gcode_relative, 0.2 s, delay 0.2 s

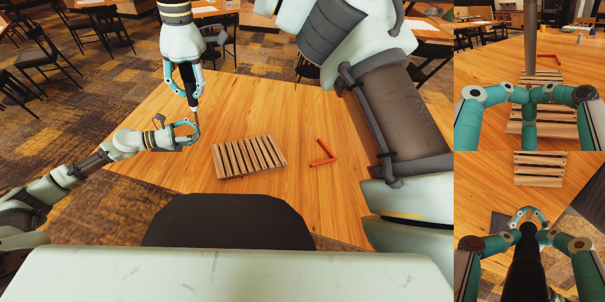R 471 109 359, 1 1 -100, -97 22 -1, 22, tips 0 -20 146, 14 8 146, -18 11 146. L 474 111 189, 31 -95 -10, -81 -32 49, 0, tips 0 7 133, 6 -5 133, -7 -4 133. Base. Camera 98 6 598, 59 1 -81, 2 -100 0

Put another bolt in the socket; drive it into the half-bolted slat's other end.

T1 G91 G1 X0.0 Y0.0 Z0.0 A0.0 B0.0 C0.0 S7.5
